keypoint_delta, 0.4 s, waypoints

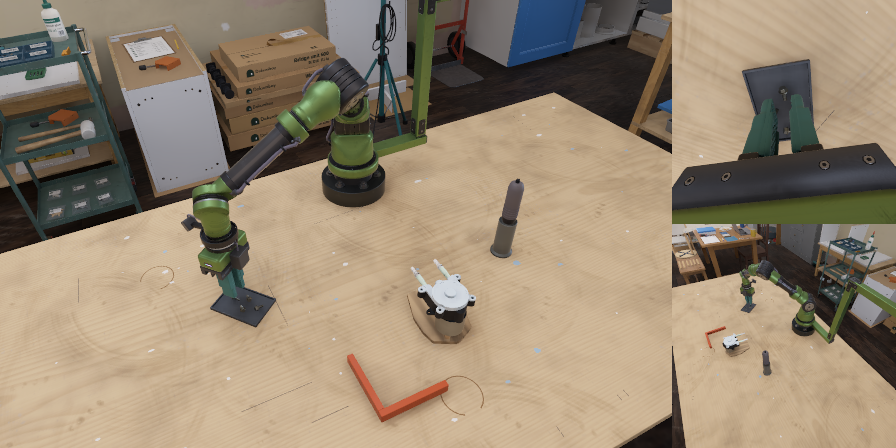R -243 736 678, 0 100 0, 42 0 91, 18. Camera 783, -3 65 76, 100 4 0

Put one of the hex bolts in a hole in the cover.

R483523509498499496500499505
